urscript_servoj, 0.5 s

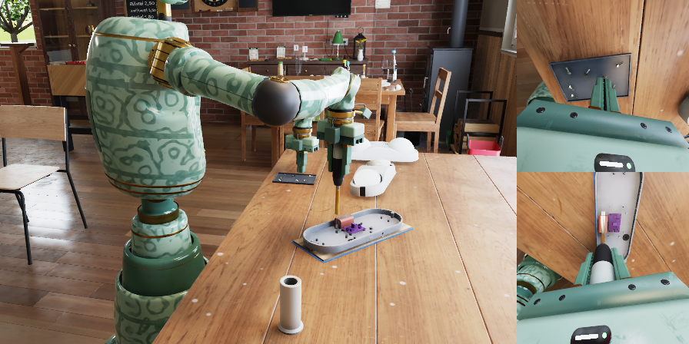R joints 75 64 -73 109 115 -109 49, 445 -333 184, 0 0 -100, 50 -87 0, 30. L joints 72 19 -88 72 99 -92 121, 517 98 39, -3 -3 -100, 64 -77 0, 2. Torso joints 331. Base. Camera -52 -1305 542, 26 91 -32, 96 -29 -2
servoj([1.3099, 1.1221, -1.2808, 1.9088, 2.0088, -1.9084, 0.8583]) # right
rq_move(186) # right
servoj([1.2567, 0.3326, -1.5357, 1.2570, 1.7196, -1.5990, 2.1134]) # left
rq_move(251) # left
set_torso([0.331])
set_base([0.000, 0.000, 0.0000])

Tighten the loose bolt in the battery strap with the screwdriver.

servoj([1.2693, 1.1179, -1.2824, 1.9005, 1.9574, -1.8645, 0.8334]) # right
rq_move(255) # right
servoj([1.2566, 0.3332, -1.5358, 1.2581, 1.7191, -1.5986, 2.1139]) # left
rq_move(254) # left
set_base([0.000, 0.000, 0.0005])
